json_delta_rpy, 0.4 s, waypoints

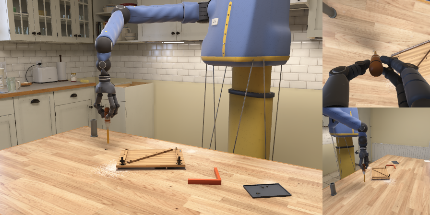R 847 -117 196, -2 2 -100, -54 84 3, 18, tips 0 -25 175, 15 18 177, -15 13 176. Base. Camera 1418 1312 523, -53 -83 -19, -84 54 0

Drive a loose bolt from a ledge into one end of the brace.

{"arm": {"position": {"x": -56.8, "y": 17.7, "z": 5.8}, "rotation": {"roll": 7.4, "pitch": -0.4, "yaw": -24.2}, "grip": 0.03, "thumb": {"thumb_x": 0.0, "thumb_y": 19.7, "thumb_z": -7.9}, "index": {"index_x": 0.0, "index_y": -21.2, "index_z": -9.1}, "middle": {"middle_x": 0.0, "middle_y": -8.0, "middle_z": -3.0}}, "base": {"forward": 0.1, "left": 0.1, "turn_left": 0.1}}
